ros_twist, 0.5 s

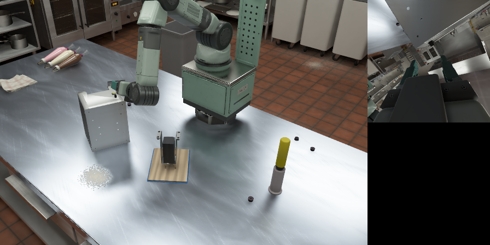R 395 -166 247, -30 -91 -29, 85 -39 36, 61. Camera 1136 790 892, -62 -54 -57, -66 75 0

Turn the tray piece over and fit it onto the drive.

twist: {linear: {x: -0.005, y: -0.060, z: -0.056}, angular: {x: -0.45, y: 0.21, z: -0.19}}
gripper: {position: 0.051}
